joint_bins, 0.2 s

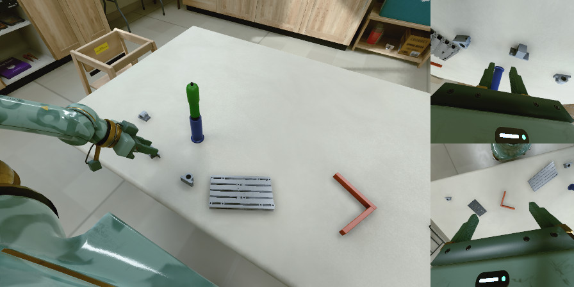R joints 136 44 -90 112 -101 130 -155, 369 -183 467, 1 0 -100, 0 100 0, 110. L joints 50 96 -88 121 60 -15 29, 367 396 82, 52 -30 -80, 35 93 -12, 33. Torso joints 322. Base. Camera 137 38 590, 53 31 -79, 50 -87 0

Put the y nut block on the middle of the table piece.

128 128 128 128 128 128 128 255 139 121 111 119 58 121 191 76 128 128 128 128
